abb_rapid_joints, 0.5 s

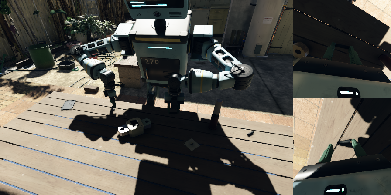R joints 91 70 -98 136 -118 75 -60, 309 -285 41, 0 1 -100, 75 66 1, 60. L joints 100 39 -100 130 -111 83 -76, 336 137 75, 0 0 -100, -18 98 0, 43. Torso joints 428. Base. Camera 1108 221 690, -79 -26 -55, -28 96 -4
T_ROB_R: MoveAbsJ [90.5,70.1,-98.3,136.1,-118.4,74.9,-60.4], vmax, fine, tool0;
T_ROB_R: g_MoveTo 59.9;
T_ROB_L: MoveAbsJ [100.5,39.3,-99.8,130.3,-110.6,83.4,-76.4], vmax, fine, tool0;
T_ROB_L: g_MoveTo 43.5;
Set_torso [427.6];
Set_base [0.0,0.0,0.0];

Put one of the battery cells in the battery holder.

T_ROB_R: MoveAbsJ [90.8,70.3,-98.1,136.4,-118.2,75.1,-60.4], vmax, fine, tool0;
T_ROB_L: MoveAbsJ [101.3,28.6,-93.3,119.5,-105.5,87.0,-46.5], vmax, fine, tool0;
T_ROB_L: g_MoveTo 33.5;
Set_torso [426.0];
Set_base [0.0,-0.1,0.0];
